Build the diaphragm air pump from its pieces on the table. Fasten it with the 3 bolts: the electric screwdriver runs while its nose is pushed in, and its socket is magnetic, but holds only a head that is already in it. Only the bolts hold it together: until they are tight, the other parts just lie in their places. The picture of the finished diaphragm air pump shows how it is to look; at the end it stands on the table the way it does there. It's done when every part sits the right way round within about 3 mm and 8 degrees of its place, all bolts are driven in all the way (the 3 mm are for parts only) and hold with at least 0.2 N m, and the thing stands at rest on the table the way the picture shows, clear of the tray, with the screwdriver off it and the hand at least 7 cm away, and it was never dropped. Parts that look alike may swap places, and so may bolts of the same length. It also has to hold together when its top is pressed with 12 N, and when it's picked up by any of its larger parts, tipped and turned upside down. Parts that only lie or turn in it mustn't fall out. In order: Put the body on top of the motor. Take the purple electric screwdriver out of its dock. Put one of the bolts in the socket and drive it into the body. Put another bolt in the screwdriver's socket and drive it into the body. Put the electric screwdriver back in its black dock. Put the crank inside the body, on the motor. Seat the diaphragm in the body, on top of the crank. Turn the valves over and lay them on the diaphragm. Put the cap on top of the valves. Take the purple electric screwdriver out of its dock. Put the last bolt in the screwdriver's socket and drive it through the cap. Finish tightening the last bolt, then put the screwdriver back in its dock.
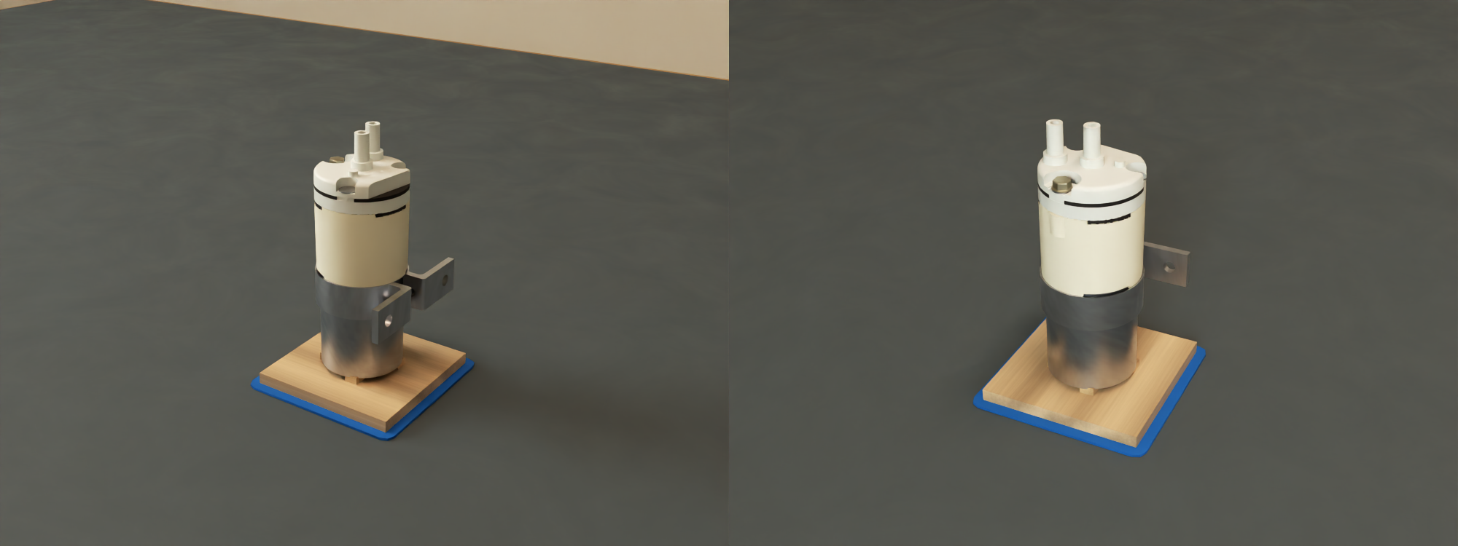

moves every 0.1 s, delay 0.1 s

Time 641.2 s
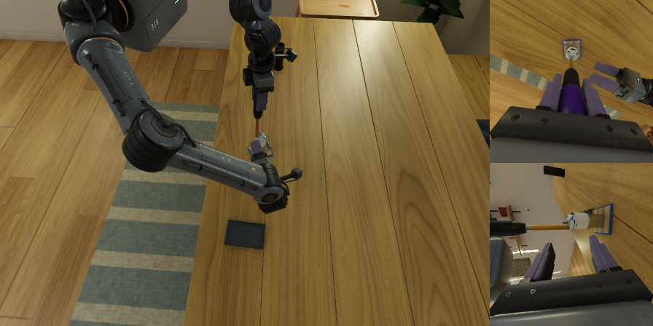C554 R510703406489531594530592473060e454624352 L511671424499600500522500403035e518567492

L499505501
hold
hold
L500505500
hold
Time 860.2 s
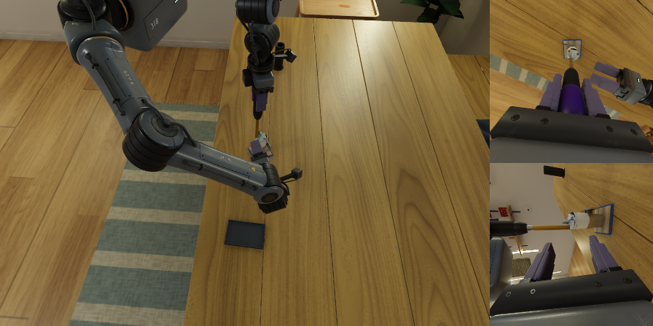C554 R510703406489531594530592473060e454624353 L510671424500600499523500403034e529591493

L500508500
L500503500
L500497500
L500502500
L500508500
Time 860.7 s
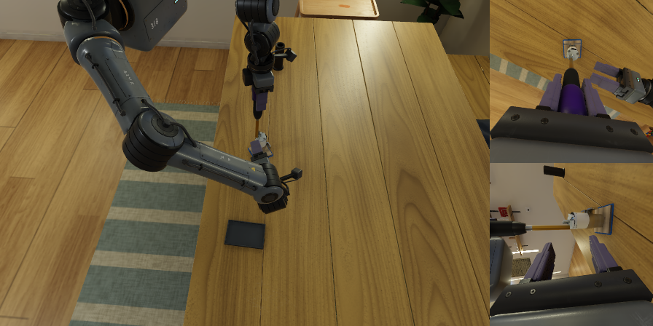C554 R510703406489531594530592473060e454624353 L510670424500600499522499403035e529591494

L500503500
L500497500
L500502500
L500508500
L500503500
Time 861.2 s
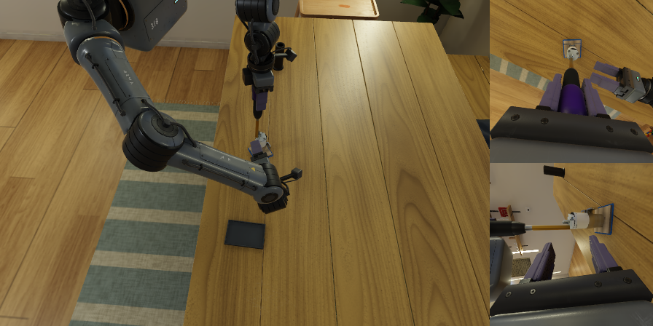C554 R510703406489531594530592473060e454624353 L510671424500600499522499402035e529591494

L500497500
L500502500
L500508500
L500503500
L500497500
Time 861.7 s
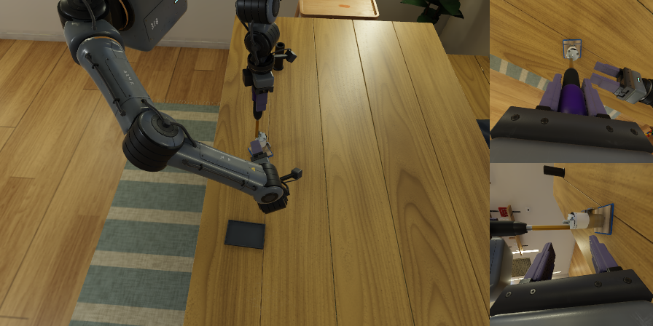C554 R510703406489531594530592473060e454624353 L510671424499600499523499403035e529592494

L500502500
L500508500
L500503500
L500497500
L500502500
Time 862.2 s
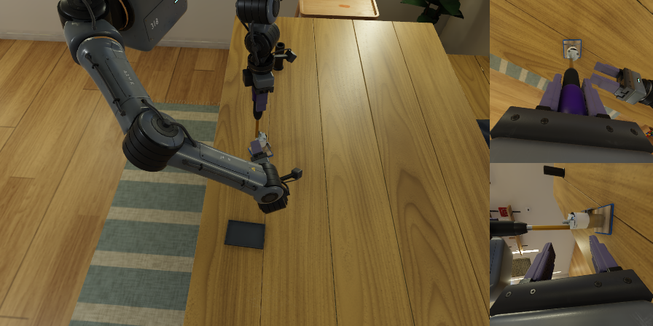C554 R510703406489531594530592473060e454624353 L510671424500600499523499403034e529592493

L500508500
L500503500
L500497500
L500502500
L500508500
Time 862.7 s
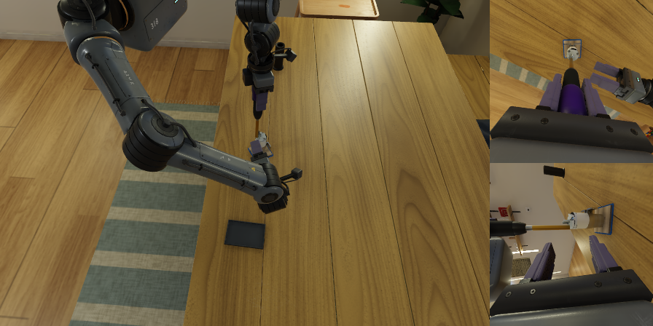C554 R510703406489531594530592473060e454624353 L510670424500600499522499403035e529591494

L500502500
L500497500
L500502500
L500508500
L500503500
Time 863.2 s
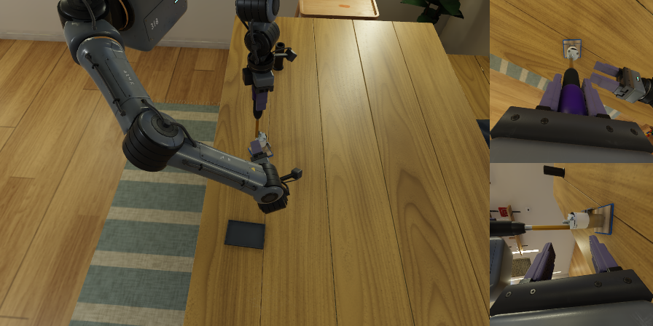C554 R510703406489531594530592473060e454624353 L510671424500600499522499402035e529592494

L500497500
L500502500
L500508500
L500503500
L500497500
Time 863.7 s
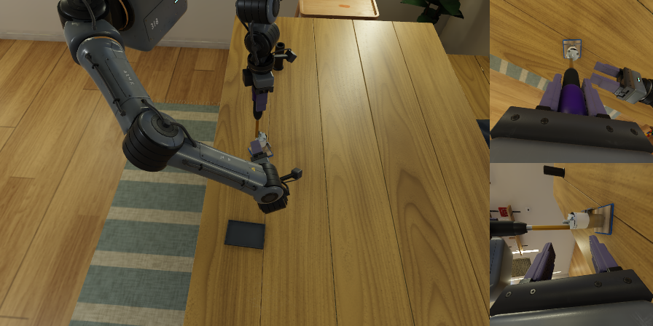C554 R510703406489531594530592473060e454624353 L510671424499600499523499403035e529592494

L500502500
L500508500
L500503500
L500497500
L500502500
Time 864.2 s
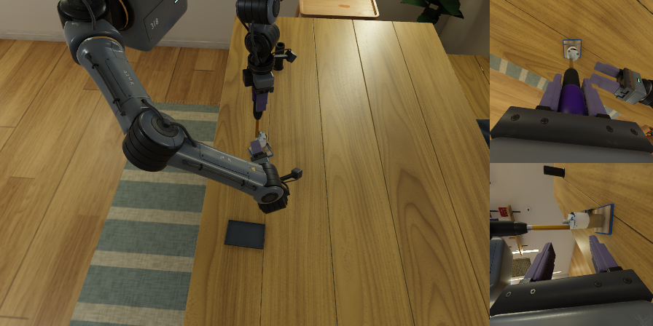C554 R510703406489531594530592473060e454624353 L510671424499600499523499403035e529592493

L500508500
L500502500
L500497500
L500502500
L500508500
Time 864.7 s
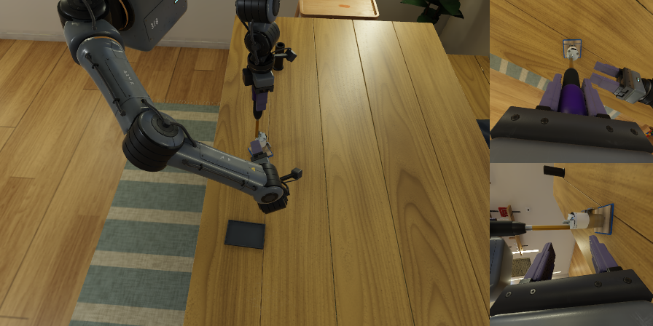C554 R510703406489531594530592473060e454624353 L510670424500600499522499403035e529591493

L500503500
L500496500
hold
L500499500
L500499500
